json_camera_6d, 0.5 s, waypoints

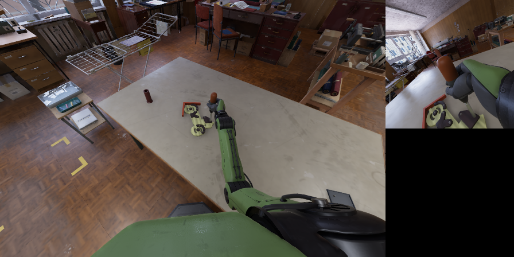R 95 -144 760, -60 -24 77, 69 -64 33, 2, tips 15 45 122, 23 62 123, 6 60 123, -10 44 57. Base. Head -5 54. Camera 1447, 0 -59 -81
{"arm": {"position": [0.095, -0.144, 0.760], "rotation": [-0.413, -0.725, -0.551, 0.689, -0.644, 0.332], "gripper": 0.002, "thumb": [0.015, 0.045, 0.122], "index": [0.023, 0.062, 0.123], "middle": [0.006, 0.060, 0.123], "ring": [-0.010, 0.044, 0.057]}, "base": [0.000, 0.000, 0.000], "head": [-0.086, 0.941]}

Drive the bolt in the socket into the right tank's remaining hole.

{"arm": {"position": [0.095, -0.138, 0.769], "rotation": [-0.414, -0.730, -0.544, 0.690, -0.641, 0.336], "gripper": 0.000, "thumb": [0.012, 0.063, 0.114], "index": [0.022, 0.057, 0.121], "middle": [0.006, 0.052, 0.119], "ring": [-0.010, 0.043, 0.056]}, "base": [0.000, 0.000, 0.000], "head": [-0.087, 0.940]}
